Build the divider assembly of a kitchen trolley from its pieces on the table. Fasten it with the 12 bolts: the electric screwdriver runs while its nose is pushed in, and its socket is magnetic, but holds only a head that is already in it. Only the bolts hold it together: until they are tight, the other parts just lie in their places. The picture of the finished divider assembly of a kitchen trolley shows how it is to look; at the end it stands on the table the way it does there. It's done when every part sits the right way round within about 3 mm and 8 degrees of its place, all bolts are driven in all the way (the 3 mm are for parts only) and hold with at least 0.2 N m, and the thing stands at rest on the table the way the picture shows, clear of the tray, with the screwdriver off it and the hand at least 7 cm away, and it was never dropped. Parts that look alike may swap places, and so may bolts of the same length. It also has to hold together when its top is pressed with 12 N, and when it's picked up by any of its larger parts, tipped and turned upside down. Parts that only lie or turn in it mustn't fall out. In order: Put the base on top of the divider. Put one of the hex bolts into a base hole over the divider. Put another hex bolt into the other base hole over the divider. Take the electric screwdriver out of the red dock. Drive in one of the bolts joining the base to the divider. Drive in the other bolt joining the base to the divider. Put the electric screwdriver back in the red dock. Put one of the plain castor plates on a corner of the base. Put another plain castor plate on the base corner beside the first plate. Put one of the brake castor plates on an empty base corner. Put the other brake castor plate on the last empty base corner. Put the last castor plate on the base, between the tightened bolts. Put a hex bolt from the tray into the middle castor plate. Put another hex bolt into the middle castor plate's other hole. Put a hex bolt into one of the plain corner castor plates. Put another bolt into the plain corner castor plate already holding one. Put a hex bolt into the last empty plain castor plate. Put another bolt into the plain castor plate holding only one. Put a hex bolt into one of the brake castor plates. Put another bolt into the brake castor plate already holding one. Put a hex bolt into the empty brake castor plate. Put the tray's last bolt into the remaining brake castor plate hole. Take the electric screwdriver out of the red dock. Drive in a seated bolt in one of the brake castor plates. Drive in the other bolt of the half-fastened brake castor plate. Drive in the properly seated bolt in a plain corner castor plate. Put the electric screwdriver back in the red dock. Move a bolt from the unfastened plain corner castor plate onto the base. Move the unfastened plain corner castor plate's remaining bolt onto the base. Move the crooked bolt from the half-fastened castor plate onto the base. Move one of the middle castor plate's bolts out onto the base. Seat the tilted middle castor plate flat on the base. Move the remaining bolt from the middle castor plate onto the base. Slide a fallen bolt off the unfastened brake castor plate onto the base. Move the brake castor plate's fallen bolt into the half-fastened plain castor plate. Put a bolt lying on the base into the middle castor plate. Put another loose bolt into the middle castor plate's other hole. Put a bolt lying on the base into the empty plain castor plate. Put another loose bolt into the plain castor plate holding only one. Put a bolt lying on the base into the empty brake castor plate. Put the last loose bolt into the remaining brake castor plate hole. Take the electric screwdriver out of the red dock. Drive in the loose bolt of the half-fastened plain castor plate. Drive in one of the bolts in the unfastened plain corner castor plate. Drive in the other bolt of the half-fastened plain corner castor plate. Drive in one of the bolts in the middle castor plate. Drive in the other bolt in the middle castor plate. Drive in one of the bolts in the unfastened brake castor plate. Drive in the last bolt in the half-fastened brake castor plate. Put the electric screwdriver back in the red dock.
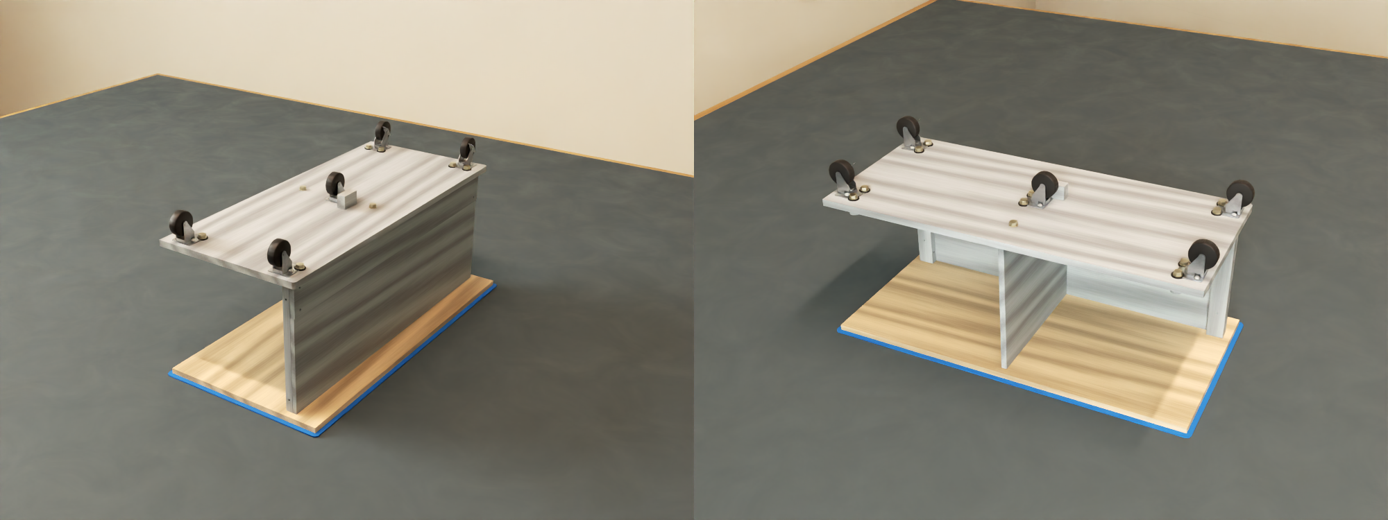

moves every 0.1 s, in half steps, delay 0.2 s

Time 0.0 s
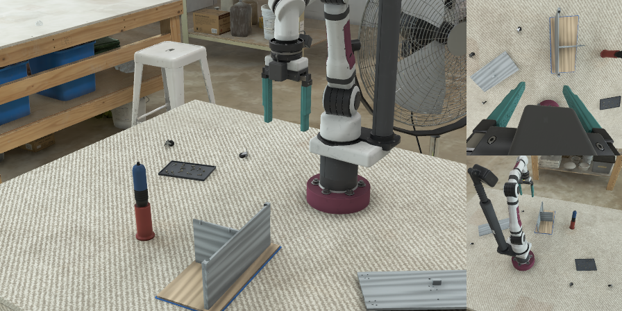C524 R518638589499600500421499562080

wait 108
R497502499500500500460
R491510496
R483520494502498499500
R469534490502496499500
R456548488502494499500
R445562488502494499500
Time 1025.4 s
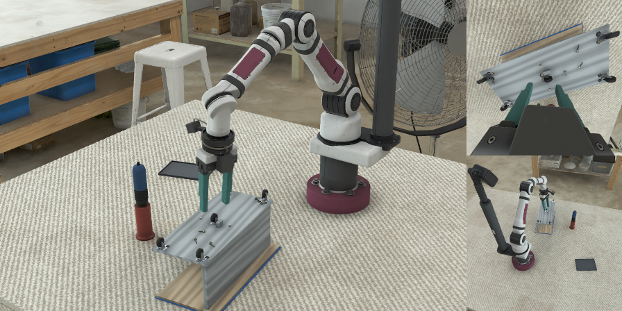C524 R479683587492599511418499443047

R500502504497546499497
R501502506497552499500
R501504506497550499497
R500508504497542499500
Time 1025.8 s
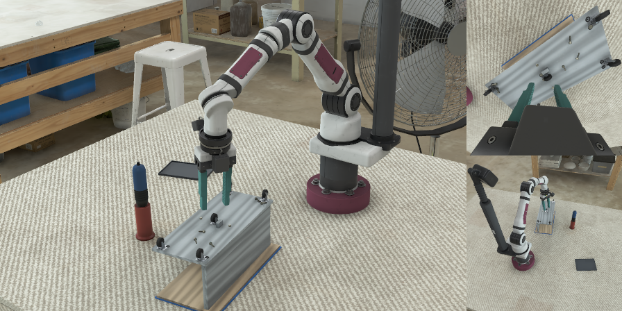C524 R479683588495599511406499467041

R499512503499532498497
R501512502499520498500
R501512502500510500497
R500508500
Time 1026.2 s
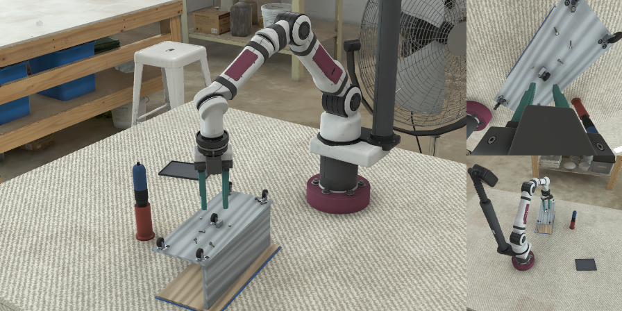C524 R479685589499599510400499495035

R500504500500500500497
hold
R500500500500498500497
hold
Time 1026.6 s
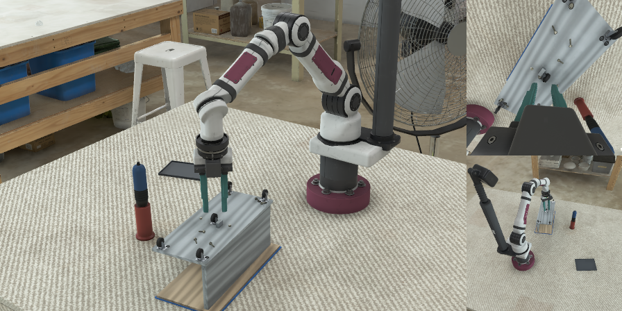C524 R479687589499600510400499498029

R500500500500500500497
hold
R500500500500500500497
hold
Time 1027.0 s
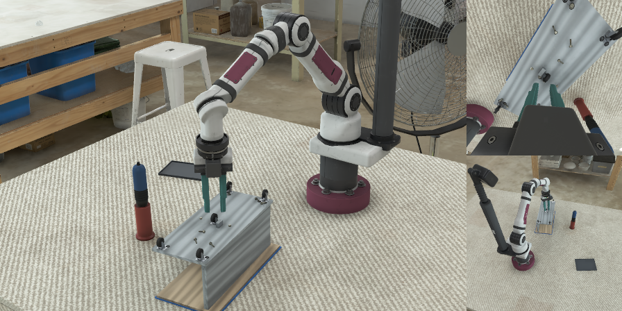C524 R479687589499600510400499497023

R500500500500500500497
hold
R500500500500500500497
hold
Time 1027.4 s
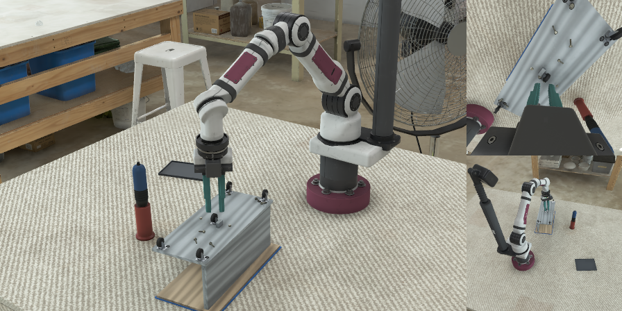C524 R479687589499600510400499497017

R500500500500500500497
hold
hold
hold
